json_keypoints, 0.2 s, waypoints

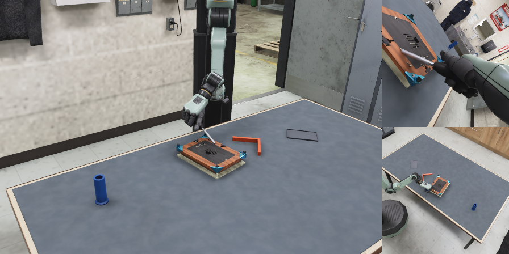R 603 -191 69, 1 -33 -94, 81 -55 20, 0, tips 79 115 94, 28 40 91, 7 36 74, -15 36 67. Base. Camera 2132 -265 836, -90 5 -44, 5 100 1
{"arm": {"points": [601.5, -151.4, 182.6, 595.1, -185.3, 67.2, 611.3, -196.3, 71.3], "thumb": [79.3, 115.3, 94.3], "index": [28.1, 40.1, 91.4], "middle": [7.2, 36.3, 73.9], "ring": [-15.2, 36.0, 67.2]}, "base": [0.0, 0.0, 0.000]}

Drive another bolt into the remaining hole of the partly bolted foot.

{"arm": {"points": [602.3, -150.8, 183.1, 595.4, -184.6, 67.7, 611.5, -195.7, 71.8], "thumb": [79.0, 114.5, 95.8], "index": [28.6, 42.0, 83.0], "middle": [6.8, 41.3, 70.2], "ring": [-15.3, 40.2, 64.0]}, "base": [-0.7, 0.0, 0.000]}
